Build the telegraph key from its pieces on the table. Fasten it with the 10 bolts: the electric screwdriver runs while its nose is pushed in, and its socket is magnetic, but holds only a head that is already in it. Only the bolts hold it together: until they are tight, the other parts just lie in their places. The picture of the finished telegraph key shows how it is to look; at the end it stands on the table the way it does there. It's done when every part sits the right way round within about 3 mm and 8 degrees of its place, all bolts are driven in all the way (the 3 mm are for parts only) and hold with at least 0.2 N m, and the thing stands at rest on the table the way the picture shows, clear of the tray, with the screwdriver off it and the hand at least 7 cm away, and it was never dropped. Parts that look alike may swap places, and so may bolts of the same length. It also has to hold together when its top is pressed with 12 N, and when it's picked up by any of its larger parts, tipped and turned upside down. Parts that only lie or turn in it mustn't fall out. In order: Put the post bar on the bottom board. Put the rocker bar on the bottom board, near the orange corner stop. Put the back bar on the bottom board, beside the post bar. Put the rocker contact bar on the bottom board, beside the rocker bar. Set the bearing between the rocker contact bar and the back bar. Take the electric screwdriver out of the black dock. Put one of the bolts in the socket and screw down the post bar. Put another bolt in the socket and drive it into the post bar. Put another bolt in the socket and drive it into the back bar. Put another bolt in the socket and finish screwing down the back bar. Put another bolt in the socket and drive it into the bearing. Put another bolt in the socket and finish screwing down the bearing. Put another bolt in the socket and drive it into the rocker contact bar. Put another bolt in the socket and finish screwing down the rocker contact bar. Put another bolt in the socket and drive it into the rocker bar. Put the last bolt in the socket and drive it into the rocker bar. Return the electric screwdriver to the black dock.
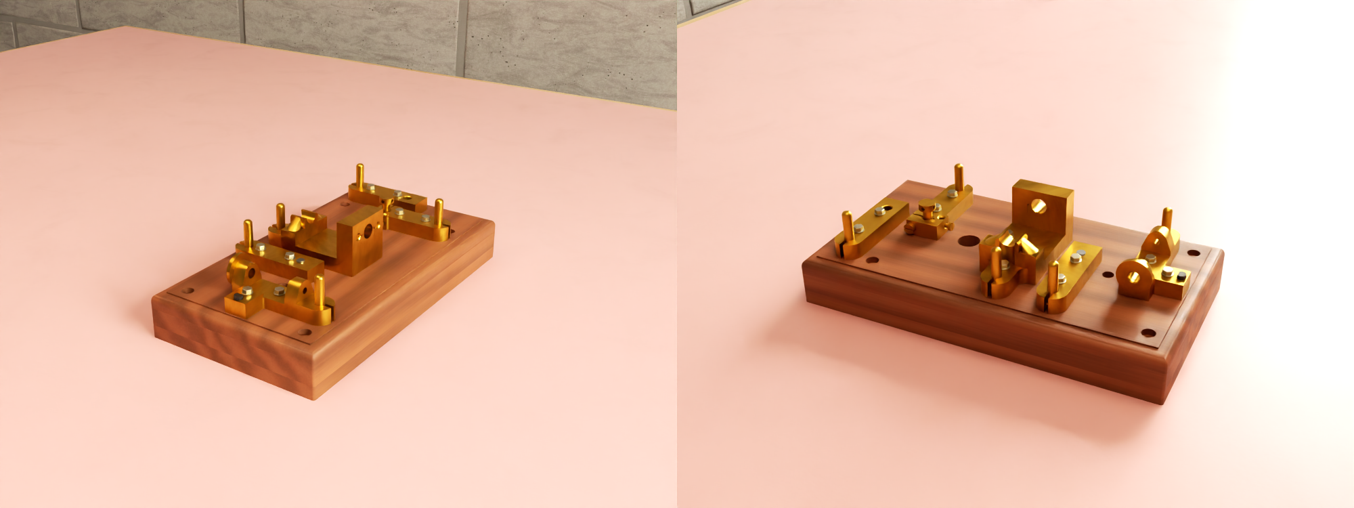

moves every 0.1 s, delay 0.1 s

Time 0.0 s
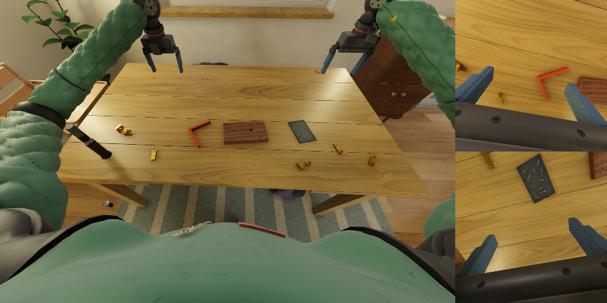C558 R609585400500600499400500506110e673576300 L435593419501600500600499495110e350585337

R499498499 L499499499
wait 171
R499499499
hold
Re497497503 Le503497501
hold
Re497493501 L499499498e503493499
R499501498e497492500 Le503492498
Re497488500 Le503489498
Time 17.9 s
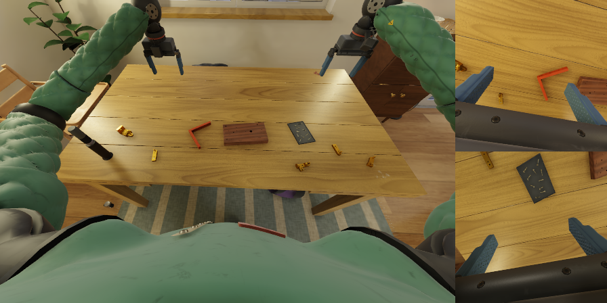C558 R609591400500600499400500506110e673578298 L435598419501600500600499495110e349587336

Re497490500 Le503490498
Re497490501 Le503490499
Re497488501 Le503489499
Re497488501 Le504489499
Re496488501 Le504488499
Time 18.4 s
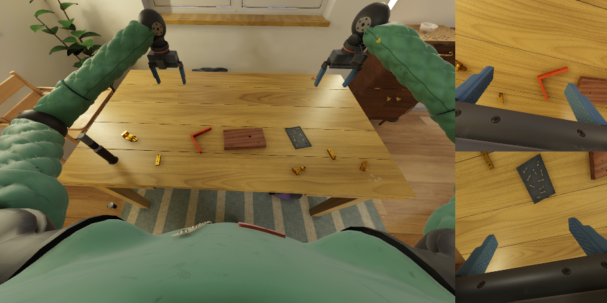C558 R609601400500600499400500506110e674580295 L435608419501600500600499495110e349590333

Re496489501 Le504489499
R499497499e496490502 Le504489500
Re496491503 Le504491500
hold
Re496494503 Le505494501
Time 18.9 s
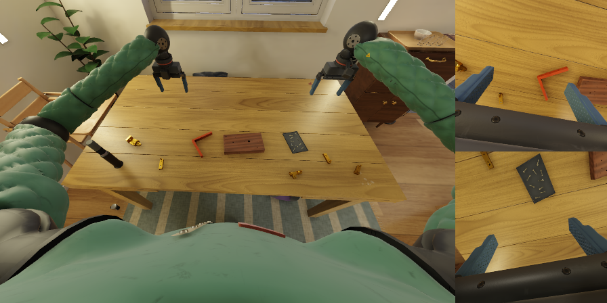C558 R609611400500600499400500505110e674584294 L435619419501600500600499495110e348595331

L500498499
hold
R499499498 Le505499503
hold
hold
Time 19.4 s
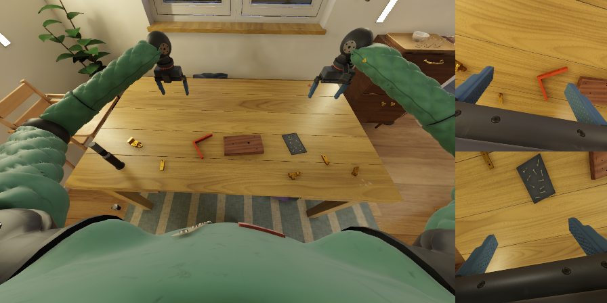C558 R609615400500600499400500506110e674585293 L435622419501600500600499495110e348596330

hold
hold
hold
hold
hold
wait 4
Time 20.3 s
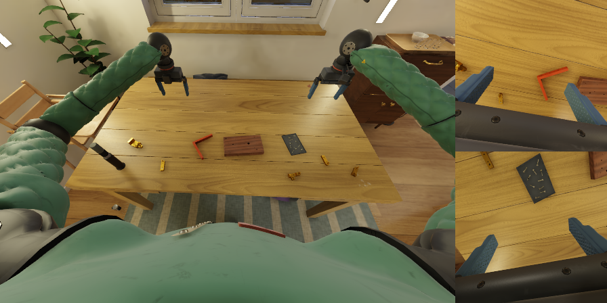C558 R609615400500600499400500506110e674585293 L435623419501600500600499495110e348596330

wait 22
R500498499500500500496
R501502496
R504508491500499500487
R509518484500498500500
R515528477501498500489
R520535473501497500500
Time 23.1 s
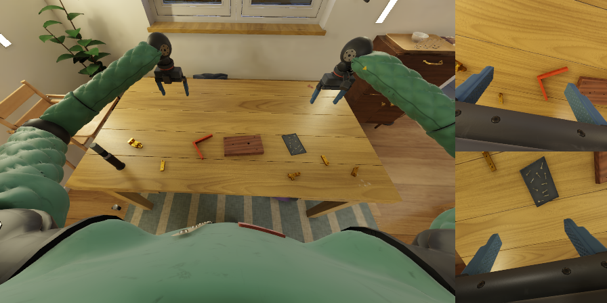C558 R613623393500600500400500503086e678585285 L435623419501600500600499495110e348596330

R521537472500497500490
R521538472500497500500
R520537473500497500489
R519537472500497500500
R517537472500497500490
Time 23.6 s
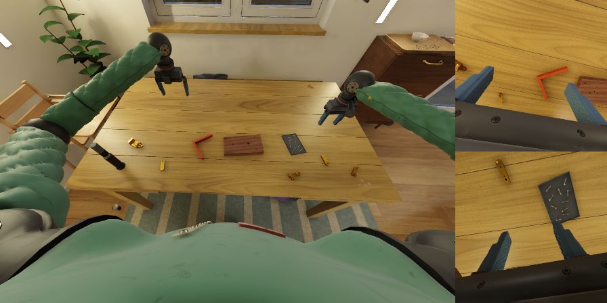C558 R625646378500600500400500497056e685582267 L435623419501600500600499495110e348596330

R517537472500497500500
R518537471500496500489
R519537471500496500500
R519537472500497500494
R517536476500498500500
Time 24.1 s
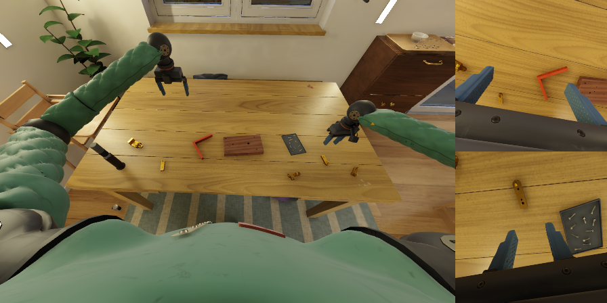C558 R635667363500600500400500491038e689578254 L435622419501600500600499495110e348596331

R514536480500498500500
R509530487
R504521494501499499500
R500511498
R499503499500500500500
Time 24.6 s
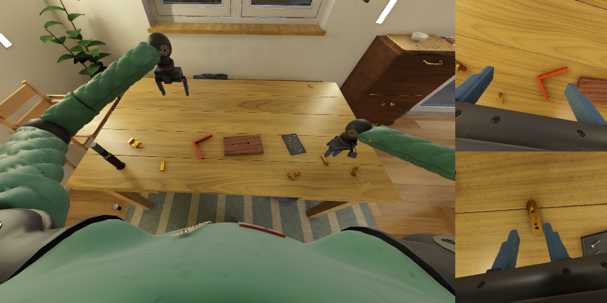C558 R639680359500600500401500489038e689579251 L435623419501600500600499495110e348596331

hold
hold
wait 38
R499498499500500500494
R498500497
R496504495500499500492
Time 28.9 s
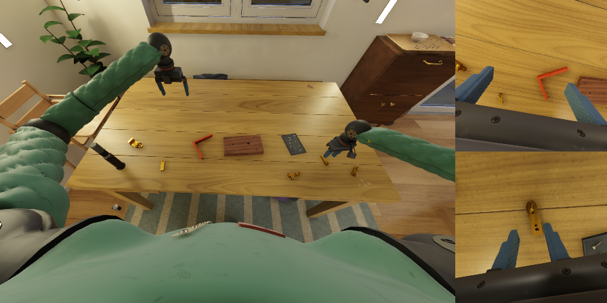C558 R639680358500600500401500489032e689579251 L435623419501600500600499495110e348596331

R495508494
R496512495
R497513496
R497512498
R498508499
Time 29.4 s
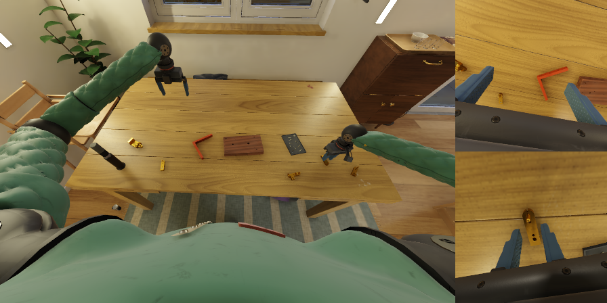C558 R637686357500600499401500488030e688582251 L435623419501600500600499495110e348596331

R499505499
hold
hold
R500498499500500499470
hold
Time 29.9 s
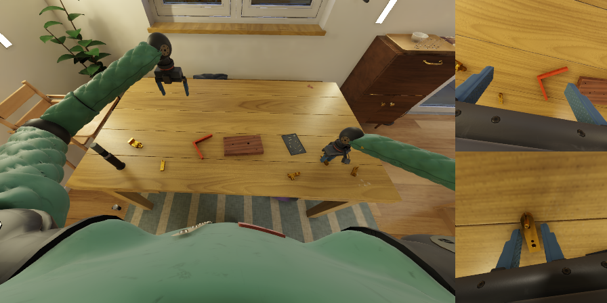C558 R637688357500600499401500488029e688583251 L435623419501600500600499495110e348596331

hold
hold
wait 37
R499495500
R499489500
R496483500501503500500
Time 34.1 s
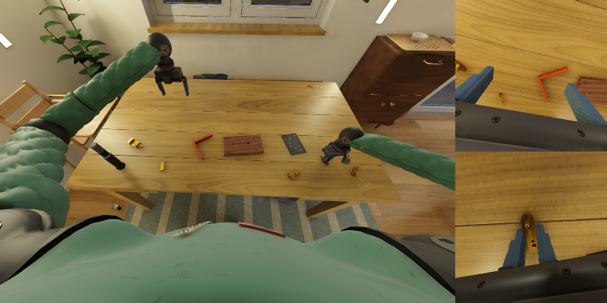C558 R637687357500600499401500488017e688582251 L435623419501600500600499495110e348596331

R489480502501510500500
R479481507500521500500
R465485512500533500500
R458490514500541500500
R455492516500544500500
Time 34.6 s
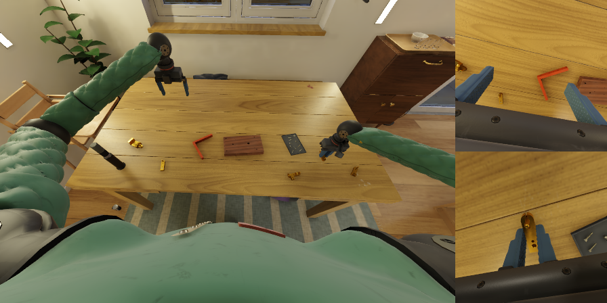C558 R626679361500600500403500526017e685588256 L435623419501600500600499495110e348596331

R454493517500546500500
R454493516500545500500
R455493515500544500500
R456494514500544500500
R456493515501545500500
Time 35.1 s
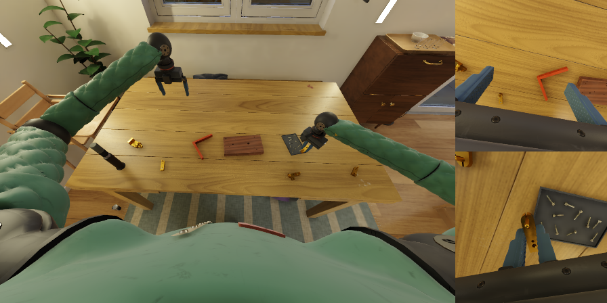C558 R601676372500600499462501593017e675606269 L435623419501600500600499495110e348596331

R455491516501546500500
R455491516500545500500
R455493516500545500500
R454494515500545500500e457540528
R455492515500546499500
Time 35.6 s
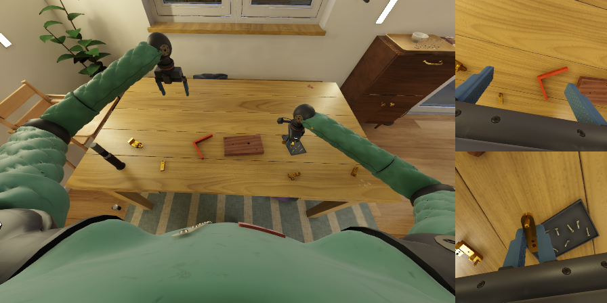C558 R578673381499600499545501589017e657625283 L435623419501600500600499495110e349596330

R455491514500545499500
R455491514501544500500
R455494514501544500500e454525526
R458496513500541500500e469504533 L500498499
R466502511500534500500e485488534
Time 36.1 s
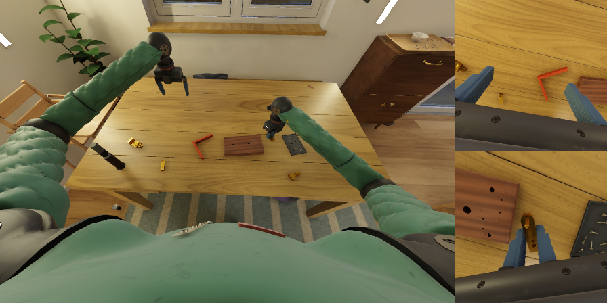C558 R556670388500600499594501535017e637638296 L435623419501600500600499495110e349596330

R479511508500524500500e491490523
R490517504500512500500
R497516500501505501500
R499512498
R501505499500500500500
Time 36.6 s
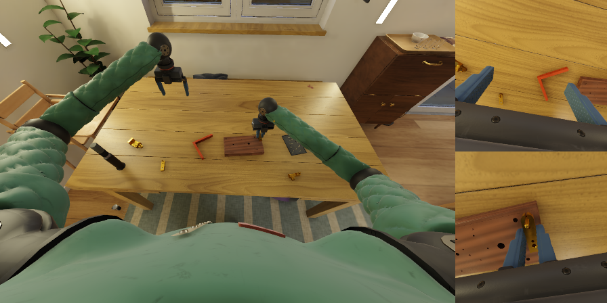C558 R548677391499600500600501505017e635637300 L435623419501600500600499495110e349596330

hold
hold
hold
hold
hold
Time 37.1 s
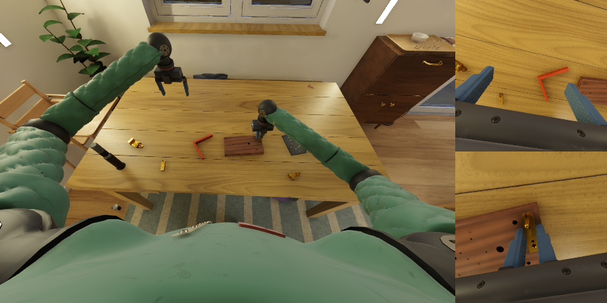C558 R548678391500600499600500505017e634637301 L435623419501600500600499495110e349596330

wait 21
R500499498
R499500496
R499501495
R498502495501500500500
R498502495
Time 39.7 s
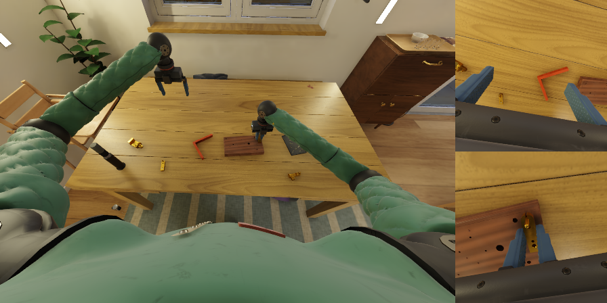C558 R547679389500600500600500505017e634638300 L435623419501600500600499495110e349596330

R498502495
R499501497
R500501499
hold
hold
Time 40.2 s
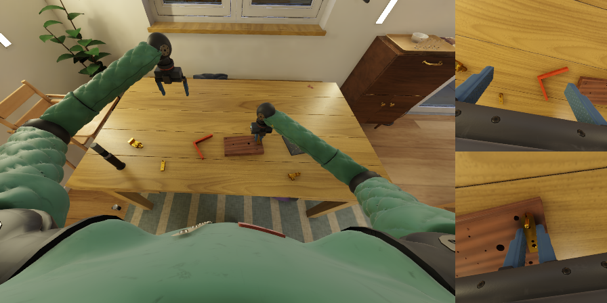C558 R547680389500600500600500505017e634638299 L435623419501600500600499495110e349596330

R501498499
hold
hold
hold
hold
hold
R501499499
hold
hold
R501499499
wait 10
R500499499500500501515
R500499499500500501509
R501499499500500500500
hold
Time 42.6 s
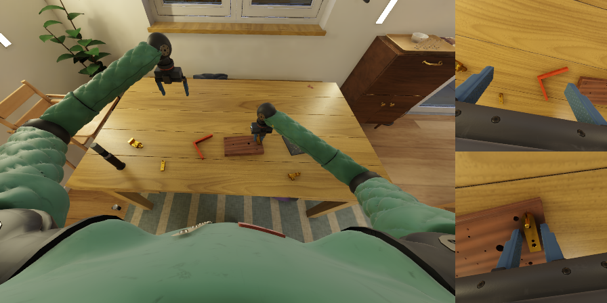C558 R546681389499600500600501505032e634639299 L435623419501600500600499495110e349596330

hold
hold
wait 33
R501494499
R501488499
R501481499
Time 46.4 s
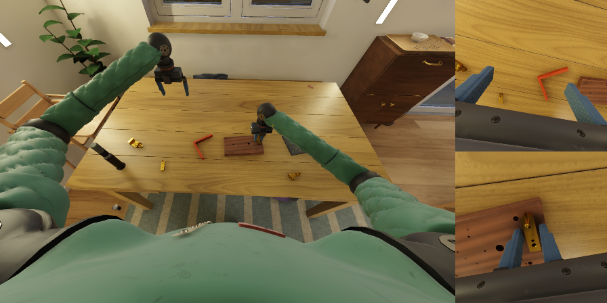C558 R547679389499600500600500505026e635638300 L435623419501600500600499495110e349596330

R501475499
R507473490
R515476477500499500504e520488493
R522481467500497500500
R527486462500497500500
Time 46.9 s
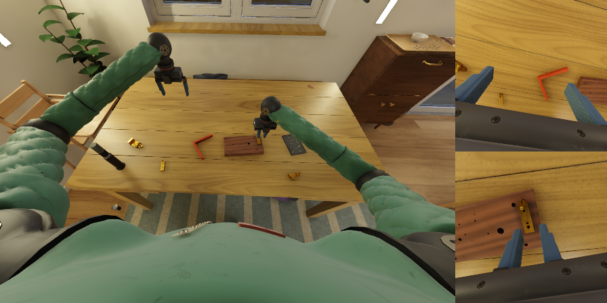C558 R552666381500600501600500507030e644632296 L435623419501600500600499495110e349596330

R528492459499497500500
R527496459499497500500
R526500460500497500500
R527503458500497500500
R527505458499497500500
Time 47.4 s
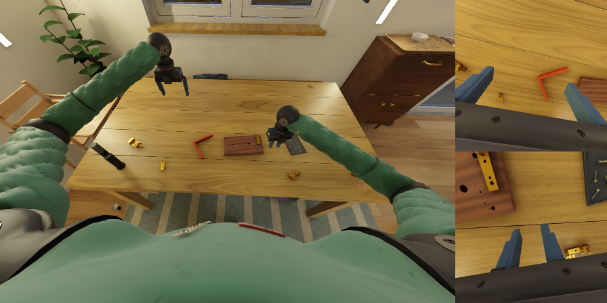C558 R565665361500600501599500512030e661624278 L435623419501600500600499495110e349596330

R527507459499497500500
R527510461500497500500
R527514462500497500500
R522519467
R516523474500498500500
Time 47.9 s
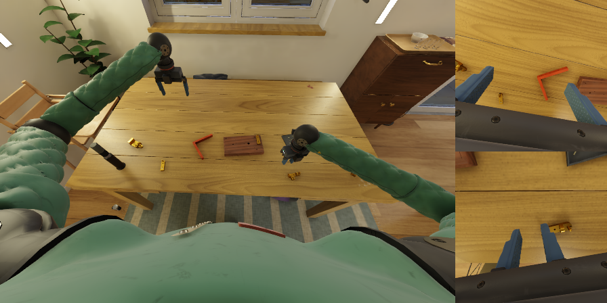C558 R579671341500600500598500518030e675612258 L435623419501600500600499495110e348596331

R510522483
R505518491
R500510498
R499504499
hold
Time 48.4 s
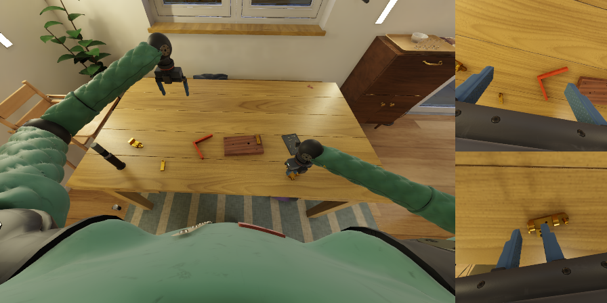C558 R582681335500600500598500519030e676611253 L435623419501600500600499495110e349596331

hold
hold
hold
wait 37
R500500499500499500493
R500504499
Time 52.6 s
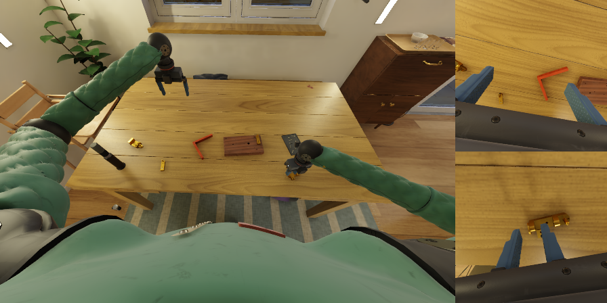C558 R582681335500600500598500519030e677611253 L435623419501600500600499495110e349596331

R500508500500499500500
R500511500
R500510499
R500506499500500500500
R500502499
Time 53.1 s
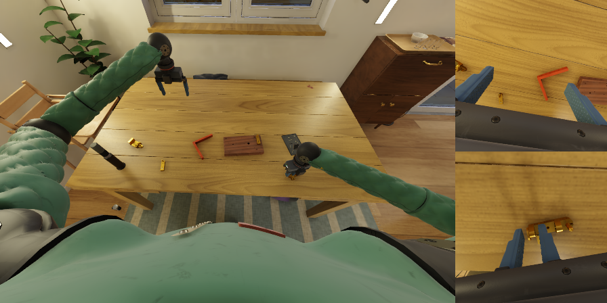C558 R582686335499600500598501521023e676613252 L435623419501600500600499495110e349596331

R499500499
R499499499500500500477
hold
hold
hold
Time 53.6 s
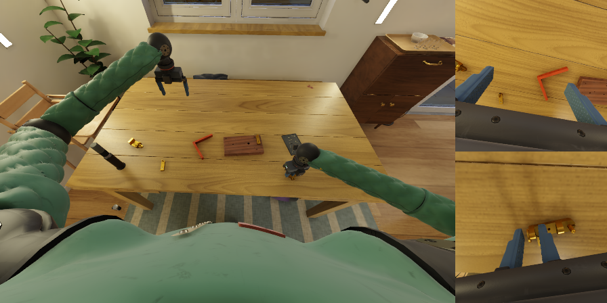C558 R582687335499600500598501521011e675613252 L435623419501600500600499495110e349596331

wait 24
R500497500
R500491500
R498484501500501500500
R494478503500504500500
R486477507500508500500
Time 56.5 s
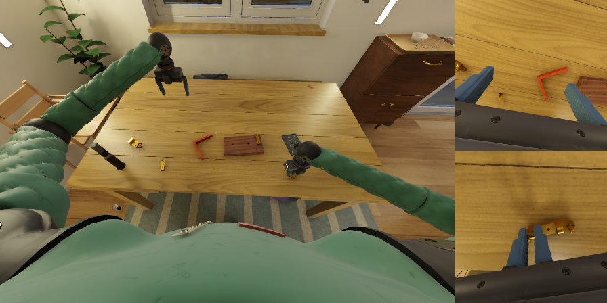C558 R582682335499600500598501519011e676612254 L435623419501600500600499495110e349596331

R475479515500515499500
R466480522500521499500
R462482524500523500500
R462483523500523500500
R461485524500524500500e460533536
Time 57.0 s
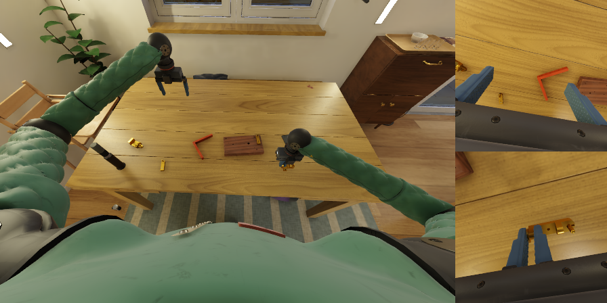C558 R566672345499600500599501486011e661629268 L435623419501600500600499495110e349596331

R461487524501524500500e465520543
R460490524501524499500e472504550
R460492524500525500500e473500551
R462493523500525500500e472500546
R461494522500525500500e471498546
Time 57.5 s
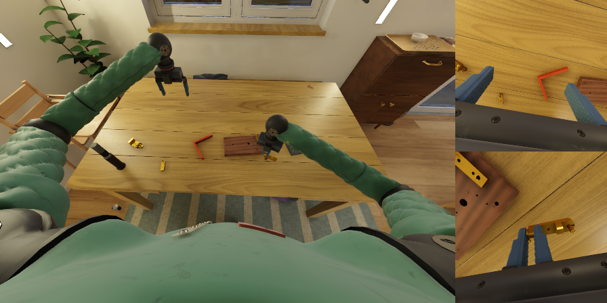C558 R546667358500600500582500443011e646634291 L435623419501600500600499495110e349596331

R461492524500525500500e473489549
R461492524500525501500e469493544
R459493524500525501500e465495542
R459497523501525500500e462500536
R460499524501526500500
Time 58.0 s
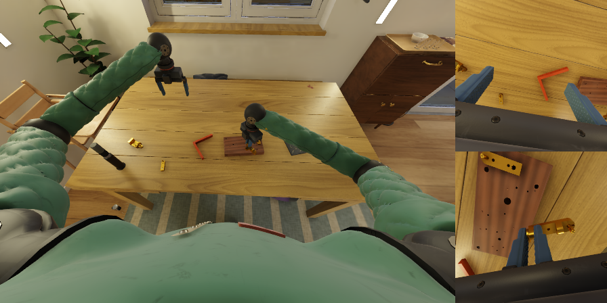C558 R521665373500600500543500410011e630631313 L435623419501600500600499495110e349596330

R463502522500525500500
R466506520500522500500
R471510518501518500500
R482515512501512500500
R493517506501506501500
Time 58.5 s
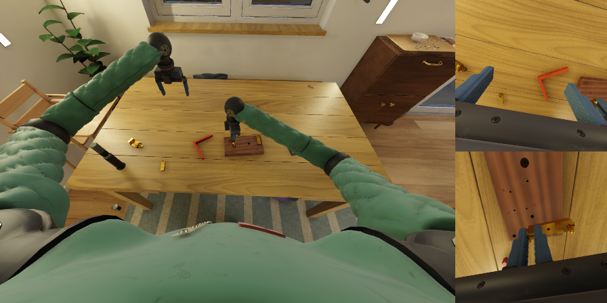C558 R505670383501600500508500400011e611638320 L436623419501600500600499495110e350596330

R498516501500503501500
R501513500
R501506499
hold
hold
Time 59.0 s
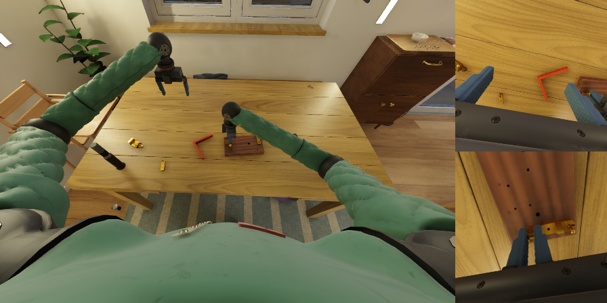C558 R504676384500600500505500400011e609640318 L435623419501600500600499495110e349596330

hold
hold
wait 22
R501499499
R500501498
R500502498
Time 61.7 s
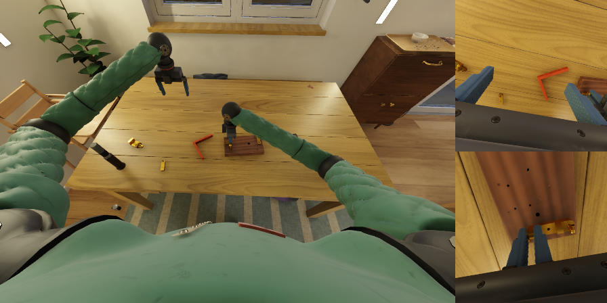C558 R504677384500600500505500400011e610640318 L435623419501600500600499495110e349596330

R500503498
R500502498501500500500
R500502498
R501501499
hold
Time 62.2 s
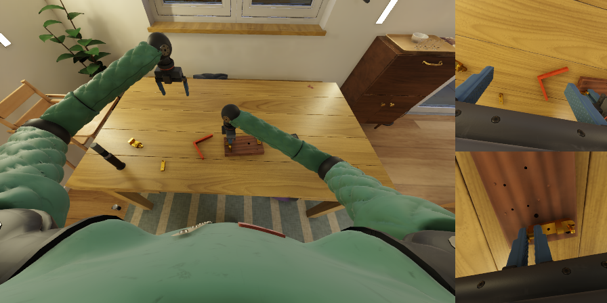C558 R504678384500600501505501400011e610641317 L435623419501600500600499495110e349596330

R501500500
R500501499
R501498499
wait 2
R500498499
hold
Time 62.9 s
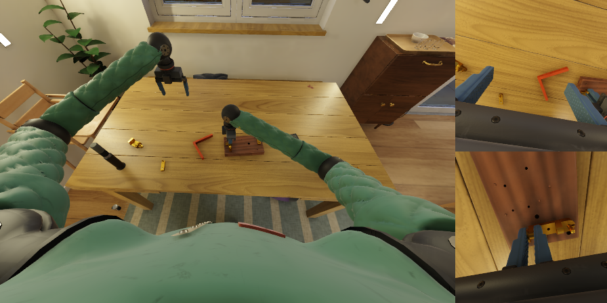C558 R504679384500600501505501400011e610641317 L435623419501600500600499495110e349596330

hold
hold
R500499499
hold
R500499498
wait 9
R500499498500500501514
R500500499500500501509
hold
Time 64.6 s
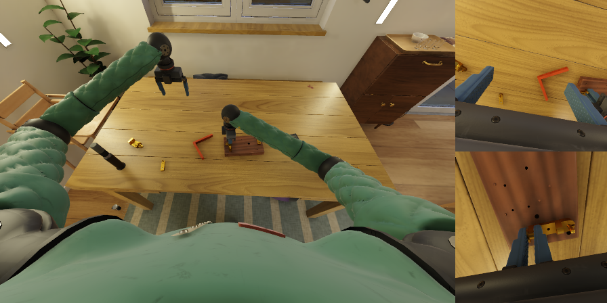C558 R504679384500600501506501400023e609641317 L435623419501600500600499495110e349596330

hold
hold
hold
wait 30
R501497498
R501492498
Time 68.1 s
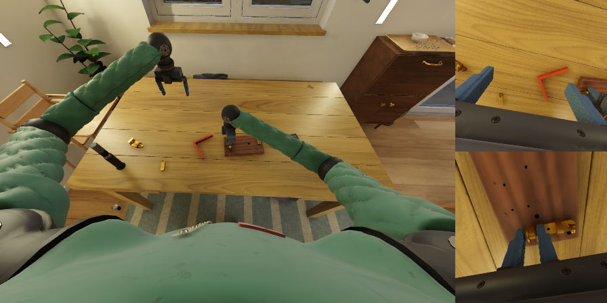C558 R504679384500600501506501400020e610641317 L435623419501600500600499495110e349596330

R500486499
R500477499
R503472498
R521475494500497500500
R539485489500495500505
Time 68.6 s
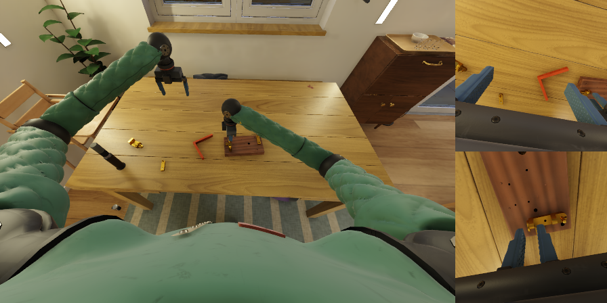C558 R507668383500600501507501400020e613638318 L436623419501600500600499495110e350596330

R549490487499494500500
R551493487499493500503
R549495487500493500500
R549495487500493500500
R551495487499493500500
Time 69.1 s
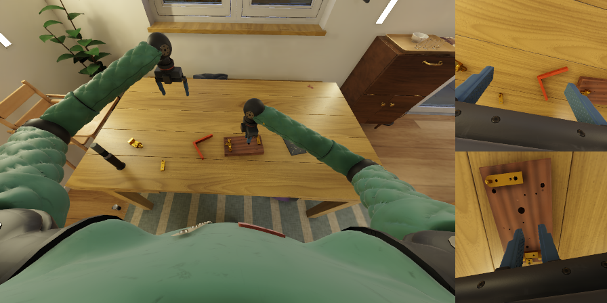C558 R535665375500600501521501402023e636631307 L435623419501600500600499495110e349596330

R552496487499493500503
R552497486500492500500
R551496486500492500500
R551498486500493500500
R552500486500493500500
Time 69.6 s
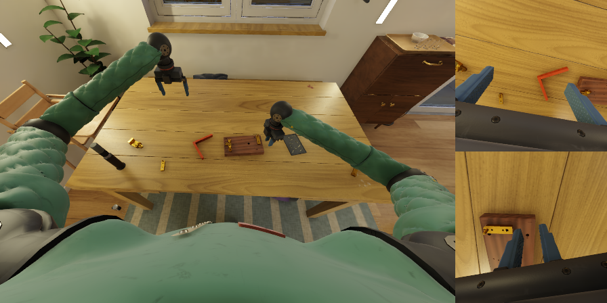C558 R560664369499600501533501406026e658619290 L435623419501600500600499495110e349596330

R552501487500493499500
R550501488500493500503e530472473
R550502486499493500500
R550501485499493500504
R550501484500493500500
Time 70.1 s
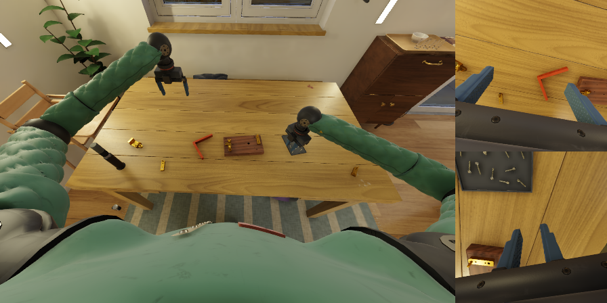C558 R588665362500600500546500411030e676603272 L435623419501600500600499495110e348596330

R549501485500493500500
R551501485500493499500
R550502485500493500503
R551503485500493500500
R551503485500493500500
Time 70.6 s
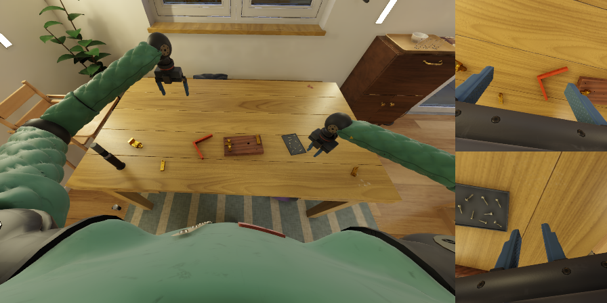C558 R615667354499600500557500418033e687584254 L435623419501600500600499495110e348596331

R550503486500493500500
R550504486500493499500
R549503487500493499500
R551504487500493500503
R549504487500493500500
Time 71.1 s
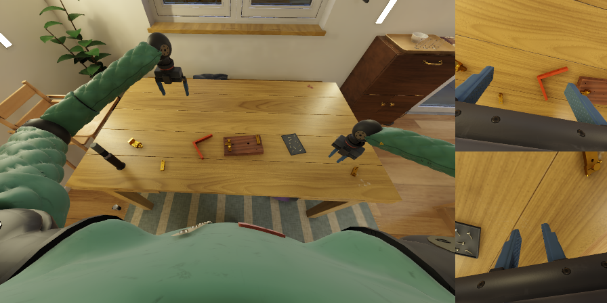C558 R645670346499600500569500427033e692566241 L435623419501600500600499495110e348596331

R550506487500493500505
R549506487500493500500
R547507487500493499500
R542510488500494499500
R534514491500495500500
